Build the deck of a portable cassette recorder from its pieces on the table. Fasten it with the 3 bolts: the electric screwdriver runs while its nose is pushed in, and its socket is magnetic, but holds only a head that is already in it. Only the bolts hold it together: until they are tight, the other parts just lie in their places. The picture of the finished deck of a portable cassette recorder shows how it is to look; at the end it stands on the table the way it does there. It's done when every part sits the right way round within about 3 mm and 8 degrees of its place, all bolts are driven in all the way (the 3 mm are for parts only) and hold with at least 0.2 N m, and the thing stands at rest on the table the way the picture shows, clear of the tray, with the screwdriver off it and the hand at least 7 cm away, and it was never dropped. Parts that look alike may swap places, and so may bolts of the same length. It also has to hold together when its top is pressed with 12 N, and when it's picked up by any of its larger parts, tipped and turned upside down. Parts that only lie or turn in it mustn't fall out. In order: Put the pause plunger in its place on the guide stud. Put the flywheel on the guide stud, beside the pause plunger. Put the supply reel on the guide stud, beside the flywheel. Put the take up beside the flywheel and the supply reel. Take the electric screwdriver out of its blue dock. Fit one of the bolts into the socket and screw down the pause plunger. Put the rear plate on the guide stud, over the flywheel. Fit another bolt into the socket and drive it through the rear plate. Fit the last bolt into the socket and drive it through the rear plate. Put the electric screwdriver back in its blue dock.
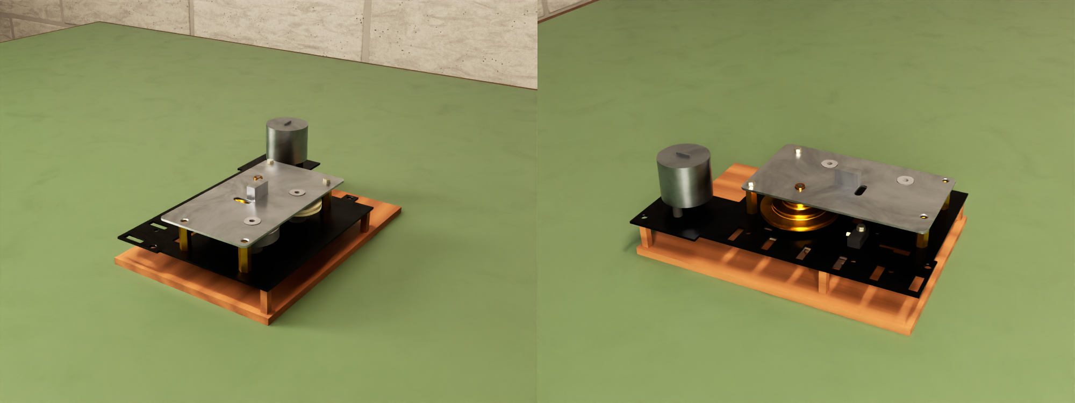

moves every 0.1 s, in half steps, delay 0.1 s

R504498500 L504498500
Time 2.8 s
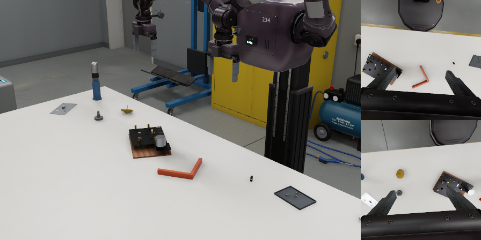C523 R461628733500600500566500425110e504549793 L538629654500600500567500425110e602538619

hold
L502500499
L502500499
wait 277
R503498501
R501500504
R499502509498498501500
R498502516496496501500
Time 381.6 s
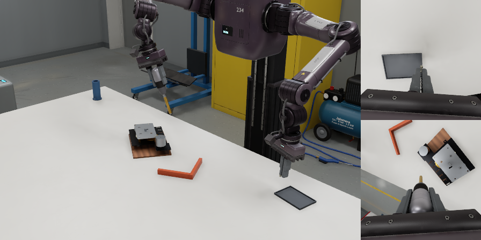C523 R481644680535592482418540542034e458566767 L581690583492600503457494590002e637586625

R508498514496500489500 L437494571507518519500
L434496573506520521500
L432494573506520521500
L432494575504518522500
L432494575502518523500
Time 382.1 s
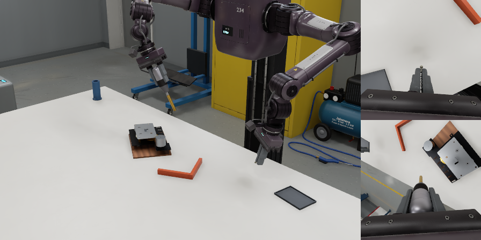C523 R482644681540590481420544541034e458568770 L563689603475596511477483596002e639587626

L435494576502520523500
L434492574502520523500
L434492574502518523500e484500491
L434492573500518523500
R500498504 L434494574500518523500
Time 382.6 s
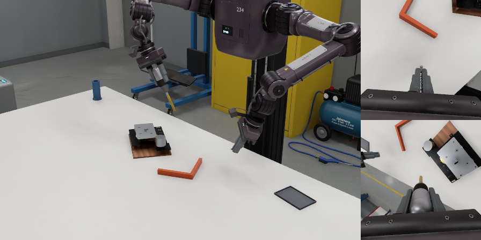C523 R482644681540590481420544541034e458567770 L544687623458589519499478598002e637587625

L436494578500518523500
L433492577499516524500
L433494577497516525500
L435496576497516525500e458514484
L435494576497516525500
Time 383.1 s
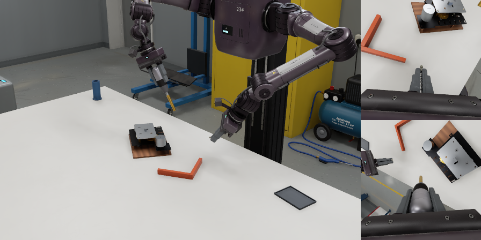C523 R482644682540590481420544541034e458568770 L524686646441576527522483596002e629591622

L434492574495514526500
L436494574495514526500
L436494574495514526500
L437492571495512526500
L443492563496510523500
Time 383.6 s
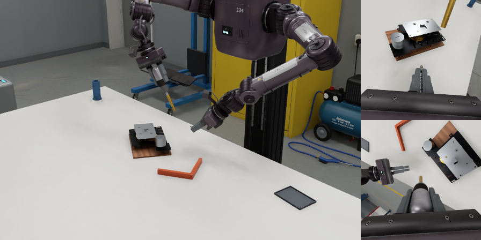C523 R482644682540590481420544541034e458568770 L507685664430564532536493593002e615599619

L452492553495508519500e449524500
L467494538495506515500
L482496526497504510500
L494498513
hold
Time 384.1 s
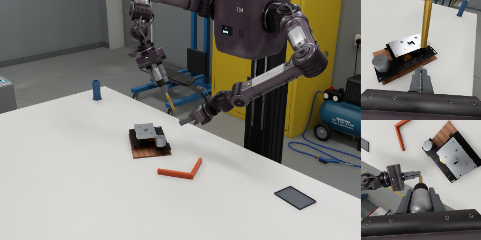C523 R481644682540590481420544541034e458568770 L499684674424556534541500591002e608603620

hold
hold
hold
L501498502
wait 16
L501498502501500502500
L495490504504500509500
L489480504506500517500
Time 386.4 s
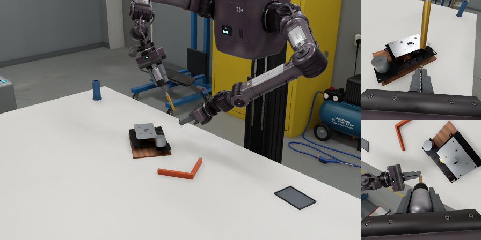C523 R481644682540590481420544541034e458568770 L499683674424555534541500591002e608604620

L483470506510500522500
L482464509511500524500
L488472509506500517500
L493482505503500507500
L497490503
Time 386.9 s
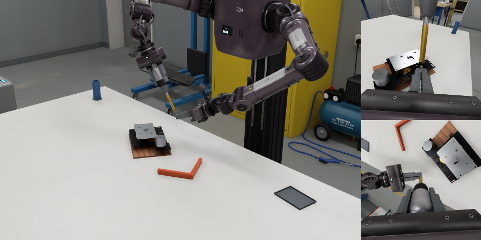C523 R482644682540590481420544541034e458568770 L495676675416538538541499591002e609607621

hold
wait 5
L501496502
L501494502
L499494503
L499494503
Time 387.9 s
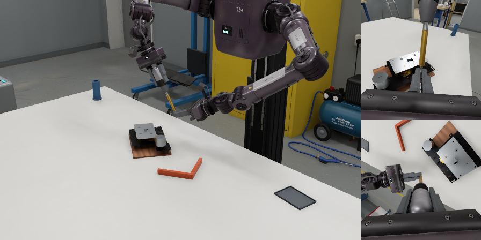C523 R481644682540590481420544541034e458568770 L494675675416538538541499591002e609606621

L500494504
L498496505
R503498501500500500500
L497498503
L499498503496500495500
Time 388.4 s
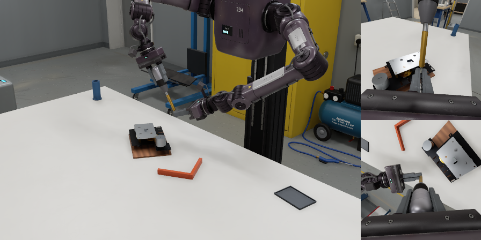C523 R481644682540590481420544541034e458567770 L494675676416538538541499591002e608606621

L503496503492500484500
L503494501491500478500
L503494501489502476500
R503498501507516495500 L503496501492502484500
R503498501515538490500 L503496501498500494500
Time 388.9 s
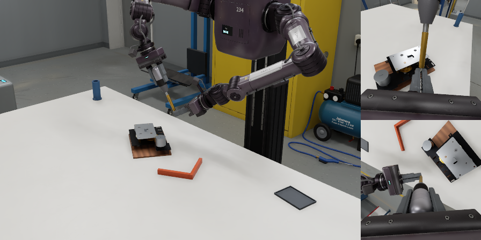C523 R481644682539590482421544543034e458568769 L494674676424555535541500591002e606600619

R505500502521550488500
R505498502524552489500e499506496 L501496502500500500500
R503498503524552489500
R503498501524552489500 L499496503
R503500501524552489500
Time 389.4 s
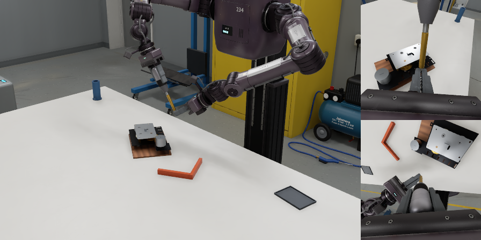C523 R481644682540590481460535585034e457570770 L494674676425556534541499591002e606600619

R503498501524552489500
R503498501524552489500
R503498503524552489500
R503500503524552489500
R503500503524552489500
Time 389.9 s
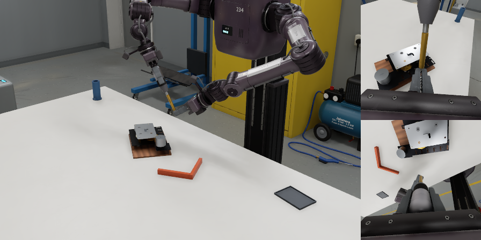C523 R481644682540590482506517598034e456574769 L494674676425556534541499591001e605600619

R503498501516536492500
R503498501507514497500 L501498502
hold
hold
hold
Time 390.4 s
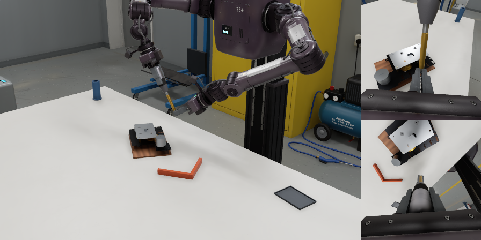C523 R481644681540590482527507596034e456575769 L494674676425556534541500591002e605600619

hold
hold
hold
hold
L503498501
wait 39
L501500502500500500514
L501500502500500500510
R503498503
hold
hold
hold
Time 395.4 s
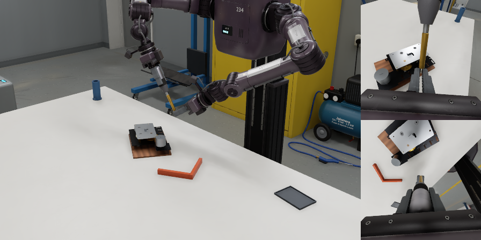C523 R482644682540590482527507596034e456575769 L494674676425556534541499591012e605600619

Re501494497 L503498501
R501496502 L508498499e499494498
R499492503e501486497 L516494496
R496488501498498501500 L526488490
R494486502497496503500e504480499 L539486483
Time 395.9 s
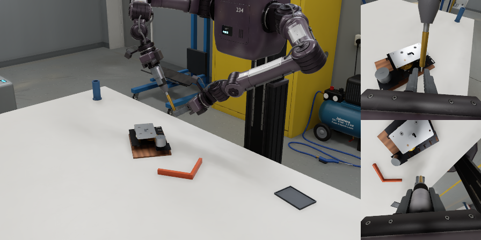C523 R481643682540590482527507596034e457572769 L496673675425556534541499591012e609598619

R491488499495488508500 L546478474
R488490496489478517500 L551472465
R482496492486466525500 L548468462
R478502487484454530500 L542468465
R475504484483448534500 L530474471
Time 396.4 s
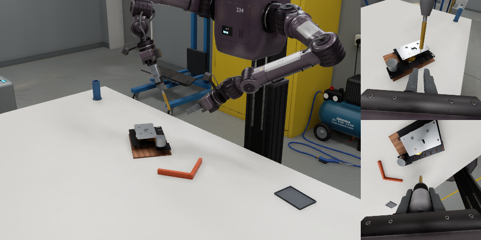C523 R477642680530594482503518598034e458567767 L509667666425556534541499591012e627592621

R475504484484446536500 L520484479
R475504484488446537500e512472476 L509492490
R475504484491446538500 L504496499
R475502484493444539500
R475502486495444536500
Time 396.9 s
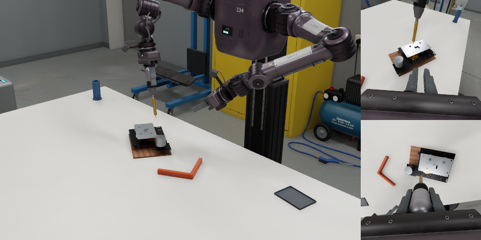C523 R470644675505598480447519582034e461560761 L512664661425556534541499591012e631591622

R476510488500450532500
R478520487502460527500
R480530488502472521500
R485536493501482513500
R492532495
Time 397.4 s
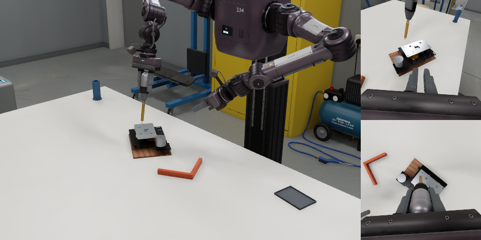C523 R464650671487597480417501555034e463559755 L512664661425556534541499591012e631591622

R497522497499498503500
R501510502
hold
hold
hold
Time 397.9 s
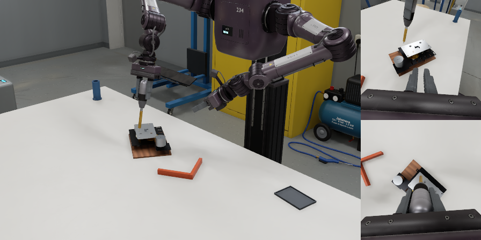C523 R463655670486597479415500553034e463561753 L512664662425556534541499591012e631591622

hold
hold
hold
hold
hold
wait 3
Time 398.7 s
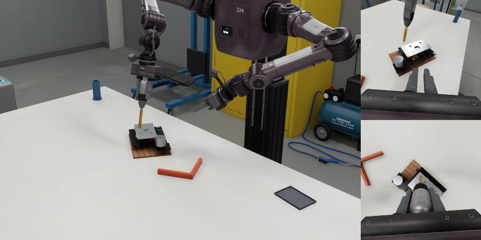C523 R463655670486597479415500553034e463561753 L512664662425556534541499591012e631591622

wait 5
R501498502
R501506502
R501514502
R501518502
R501520502
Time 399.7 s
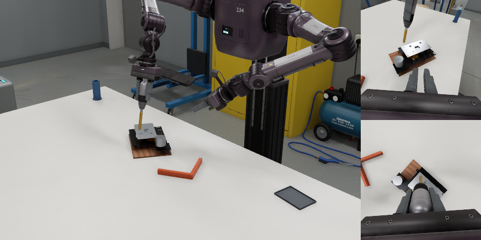C523 R463658669486597479415500553034e463563753 L512664662425556534541499591012e631591622

R501516504
R501510504
R500504504
R500502504
hold
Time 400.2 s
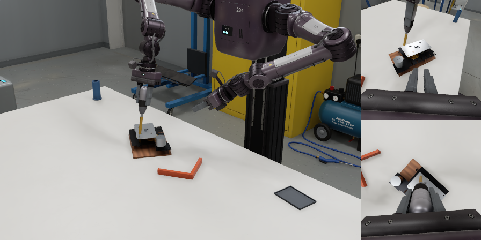C523 R463661669486597479415500553034e463565752 L512664662425556534541499591012e631591622

hold
hold
hold
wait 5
R501500504
R501498504
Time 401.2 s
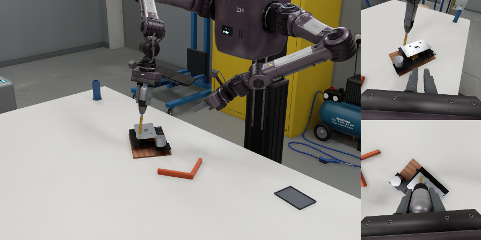C523 R463662669487597479415500553034e462565752 L512664661425556534541499591012e631591622

R502496506
R501496504502500499500
R496494495509500495500
R491494486514500491500
R488496481517500489500
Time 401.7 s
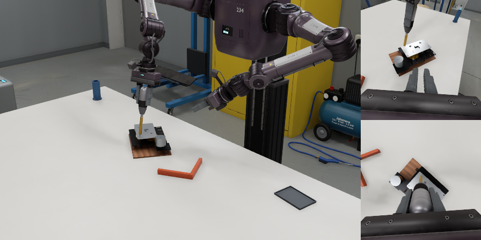C523 R462662668489598483415500553034e464565748 L512664662425556534541499591012e631591622

R487496482518500491500
R488494485514500492500
R489494489512500493500
R493494492509500495500
R496494495506500498500
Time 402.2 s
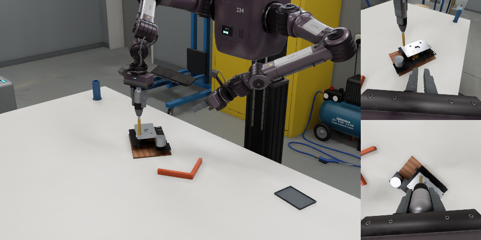C523 R459661663498600497415500553034e471567735 L513664661425556534541499591012e631591622

R497496499
hold
hold
hold
hold
